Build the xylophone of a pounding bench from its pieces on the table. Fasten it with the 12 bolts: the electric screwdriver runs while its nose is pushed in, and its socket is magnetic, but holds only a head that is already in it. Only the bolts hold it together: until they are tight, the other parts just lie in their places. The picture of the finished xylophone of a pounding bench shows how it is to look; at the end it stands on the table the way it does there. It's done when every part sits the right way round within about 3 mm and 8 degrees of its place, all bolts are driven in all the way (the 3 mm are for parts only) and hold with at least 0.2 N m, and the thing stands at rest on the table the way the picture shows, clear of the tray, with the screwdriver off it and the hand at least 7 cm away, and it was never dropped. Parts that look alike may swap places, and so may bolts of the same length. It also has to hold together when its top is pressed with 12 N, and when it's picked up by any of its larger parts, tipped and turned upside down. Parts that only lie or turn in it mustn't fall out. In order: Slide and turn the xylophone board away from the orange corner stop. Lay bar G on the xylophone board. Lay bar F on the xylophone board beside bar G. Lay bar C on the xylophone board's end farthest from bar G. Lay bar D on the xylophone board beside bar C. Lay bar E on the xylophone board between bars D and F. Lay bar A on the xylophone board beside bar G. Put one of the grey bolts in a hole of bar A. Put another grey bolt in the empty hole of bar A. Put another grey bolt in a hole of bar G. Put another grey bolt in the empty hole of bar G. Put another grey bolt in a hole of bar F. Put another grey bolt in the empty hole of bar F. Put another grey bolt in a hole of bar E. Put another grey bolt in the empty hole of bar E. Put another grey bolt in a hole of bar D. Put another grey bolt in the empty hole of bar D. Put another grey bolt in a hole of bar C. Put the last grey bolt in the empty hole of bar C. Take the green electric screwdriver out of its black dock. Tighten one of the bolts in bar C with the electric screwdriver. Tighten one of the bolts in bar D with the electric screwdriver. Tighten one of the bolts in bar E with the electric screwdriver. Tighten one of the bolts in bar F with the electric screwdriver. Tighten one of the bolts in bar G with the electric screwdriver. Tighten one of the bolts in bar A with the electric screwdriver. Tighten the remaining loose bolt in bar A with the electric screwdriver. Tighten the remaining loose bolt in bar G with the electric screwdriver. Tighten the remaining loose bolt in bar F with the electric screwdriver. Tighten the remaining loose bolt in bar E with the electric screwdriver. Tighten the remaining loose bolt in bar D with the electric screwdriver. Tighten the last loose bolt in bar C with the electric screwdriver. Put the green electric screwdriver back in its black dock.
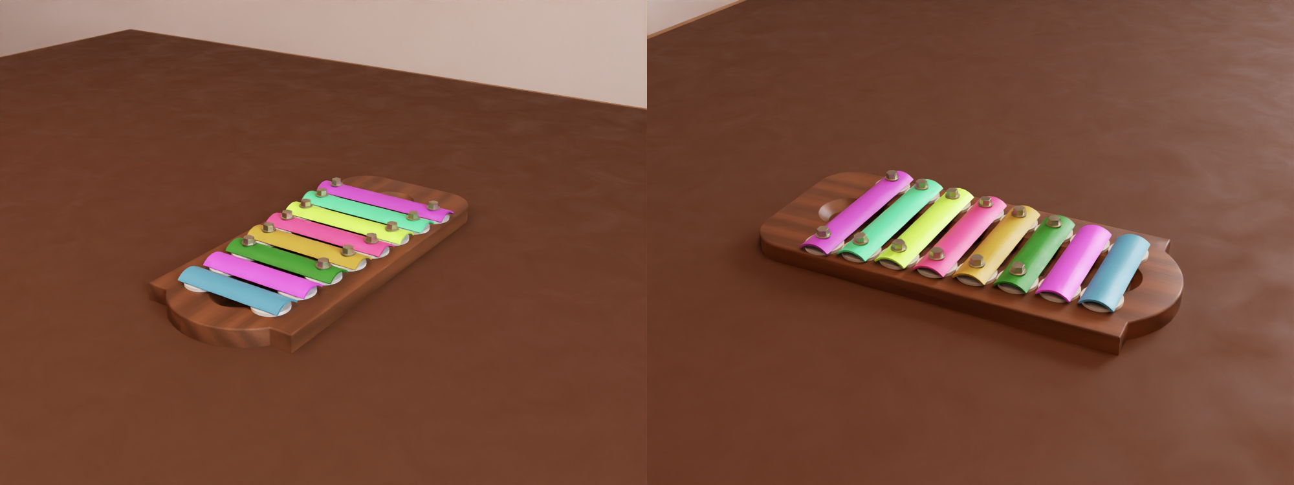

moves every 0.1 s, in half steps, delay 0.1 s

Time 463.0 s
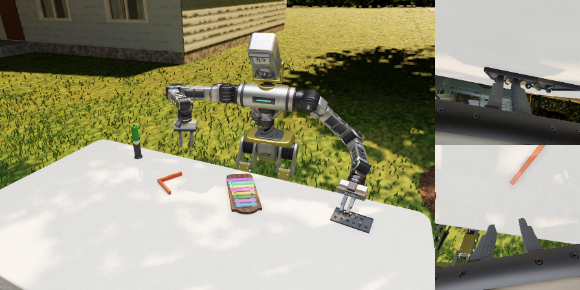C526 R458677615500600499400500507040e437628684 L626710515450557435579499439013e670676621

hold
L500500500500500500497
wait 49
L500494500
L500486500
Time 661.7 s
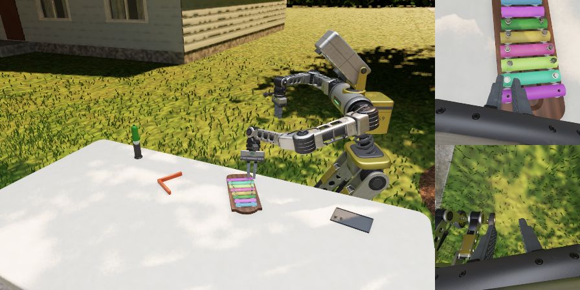C526 R590677710499600500475500597040e649628751 L537703574491586450403504523016e587643546

L536486472514502491500
L555498455521504487500
L573506444527506484500
L581506441531506482500
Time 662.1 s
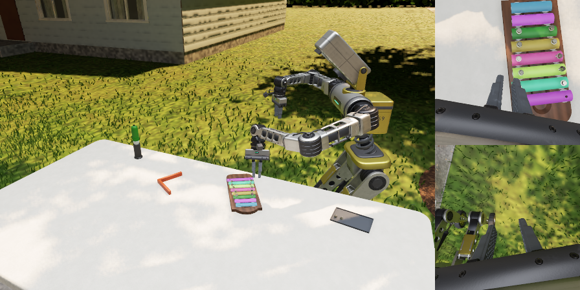C526 R590677710499600500475500597040e649628751 L546700567496592461404507526016e595643529

L583504439531506482500
L582504437533506482500
L580506437533508482500
L578508437533508484500
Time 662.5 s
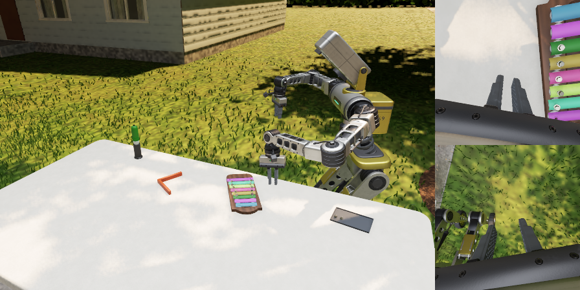C526 R590677710499600500475500597040e649628751 L564701553507598484407512534016e613641508

L579510439533506484500
L579508439533506484500
L579502439533506484500
L578498437533506486500
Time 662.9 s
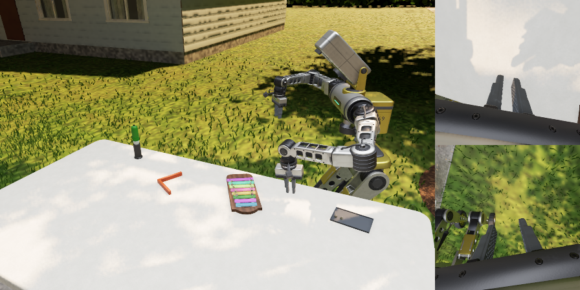C526 R590677710499600500475500597040e649628751 L582703540518598508410513542016e635635497

L580500435535506486500
L582504435535508488500
L580506433533508488500
L576504433533506488500
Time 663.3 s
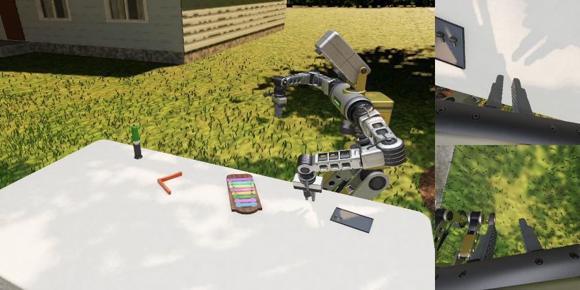C526 R590677710499600500475500597040e649628751 L600703525528590532414509549016e651627493

L576500437535506488500
L575498442533506490500
L567498448530506492500
L554502459524504493500
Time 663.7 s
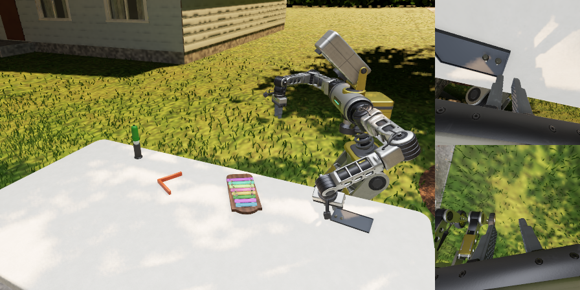C526 R590677710499600500475500597040e649628751 L618703511537575555416501555016e657623493

L533512476514502495500
L514522491504502498500
L504520498
L502514500
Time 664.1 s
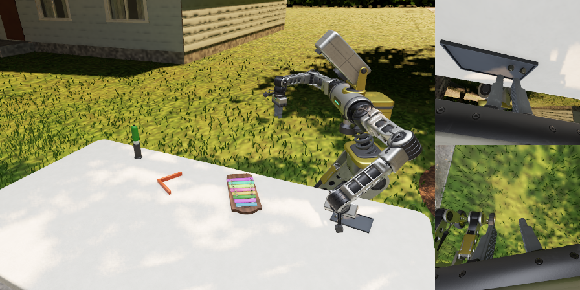C526 R590677710499600500475500597040e649628752 L622706507539571559417500556016e656624493

L500508500
hold
hold
hold
